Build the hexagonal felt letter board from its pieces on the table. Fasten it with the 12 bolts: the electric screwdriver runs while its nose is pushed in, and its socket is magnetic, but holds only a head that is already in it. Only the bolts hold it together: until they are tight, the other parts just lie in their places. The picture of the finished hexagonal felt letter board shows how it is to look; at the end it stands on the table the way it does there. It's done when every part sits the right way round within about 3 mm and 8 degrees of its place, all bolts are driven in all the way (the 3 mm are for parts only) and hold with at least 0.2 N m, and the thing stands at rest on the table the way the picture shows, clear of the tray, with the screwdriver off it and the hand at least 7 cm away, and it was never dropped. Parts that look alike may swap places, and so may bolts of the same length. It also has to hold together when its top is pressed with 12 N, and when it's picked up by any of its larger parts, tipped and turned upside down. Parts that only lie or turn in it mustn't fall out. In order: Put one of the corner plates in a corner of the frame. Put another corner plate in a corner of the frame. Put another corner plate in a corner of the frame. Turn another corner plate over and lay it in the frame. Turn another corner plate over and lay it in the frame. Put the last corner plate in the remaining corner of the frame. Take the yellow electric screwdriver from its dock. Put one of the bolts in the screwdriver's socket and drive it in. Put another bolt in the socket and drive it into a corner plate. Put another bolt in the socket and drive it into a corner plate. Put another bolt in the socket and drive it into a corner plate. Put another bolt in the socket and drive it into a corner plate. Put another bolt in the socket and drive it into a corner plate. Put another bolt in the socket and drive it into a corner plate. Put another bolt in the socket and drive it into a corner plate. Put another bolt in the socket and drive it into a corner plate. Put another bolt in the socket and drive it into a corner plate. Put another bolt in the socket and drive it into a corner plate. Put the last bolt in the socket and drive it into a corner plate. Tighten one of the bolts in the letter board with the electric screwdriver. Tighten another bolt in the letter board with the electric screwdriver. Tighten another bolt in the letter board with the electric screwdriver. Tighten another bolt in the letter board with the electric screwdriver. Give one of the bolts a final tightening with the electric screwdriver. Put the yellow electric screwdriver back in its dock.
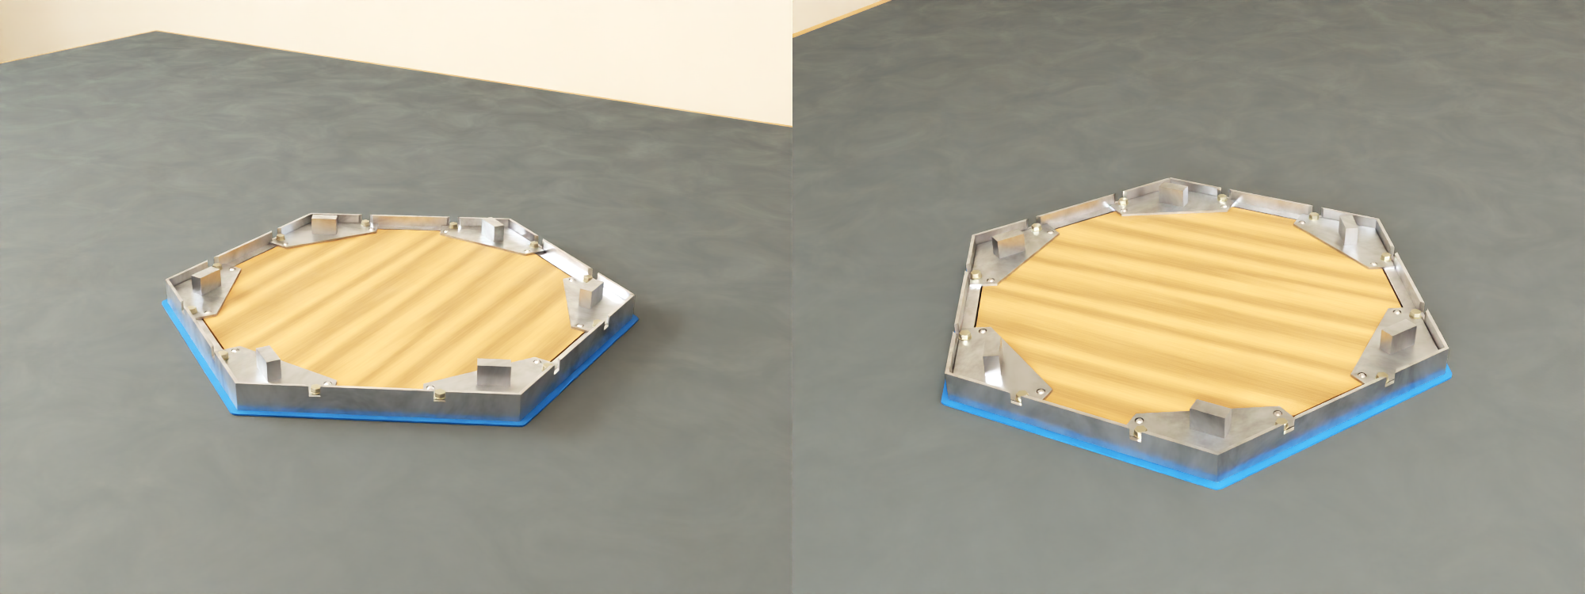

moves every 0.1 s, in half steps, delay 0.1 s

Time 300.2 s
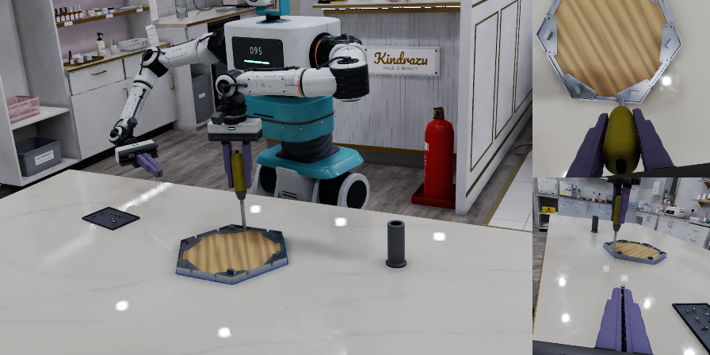C519 R404656728557523421419499442001e395585825 L471640648501600501408500538034e538571622

L499500501501608501500
L499502501501608501500
L499502501500608503500e503498500
L501500501500606503500
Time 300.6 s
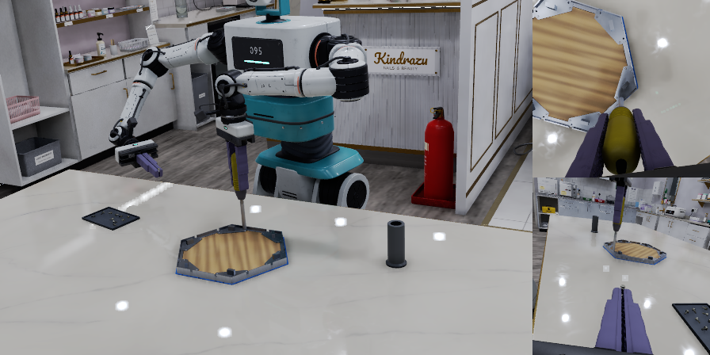C519 R404656728557523421419499442001e395585825 L468640647502600501465500594034e538571622

L500500500501586501500
L500502500501560501500
L499502501500532500500
L499502501500512500500
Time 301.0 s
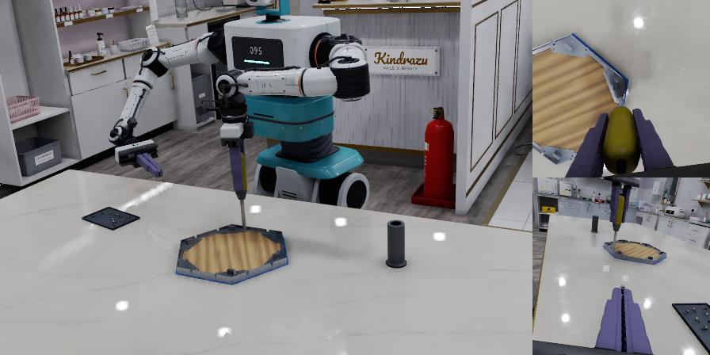C519 R404656728557523421419499442001e395585825 L466640649501600500521500598034e538570622

hold
hold
hold
L500506500
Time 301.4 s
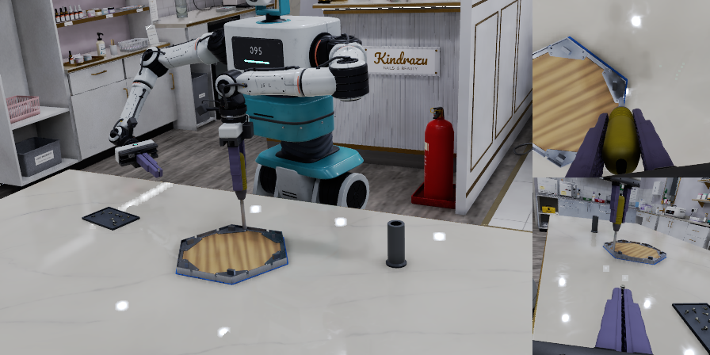C519 R404656728557523421419499442001e395585825 L466640649502600500523500597034e538570622

L500516500
L500516500
L499500501
L499492501
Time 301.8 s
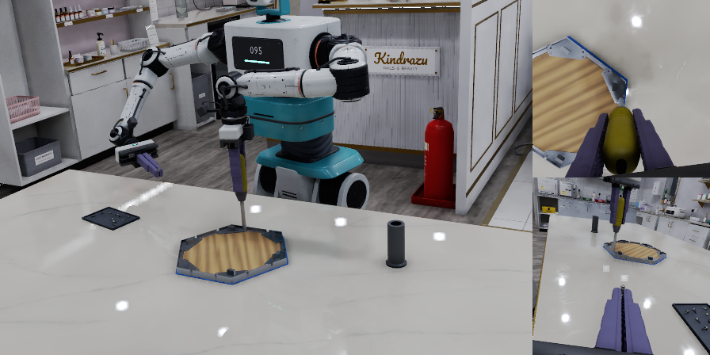C519 R404656728557523421419499442001e395585825 L466641649502600500523500597034e538571622

hold
hold
hold
hold
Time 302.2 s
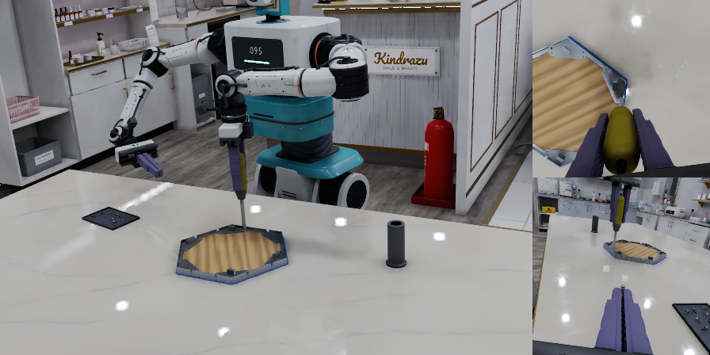C519 R404656728557523421419499442001e395585825 L466640649502600499523500597034e538570622

hold
L500500500501484501500
L500500500501460501500e503496500
L500500500501432501500
L500500500501408501500
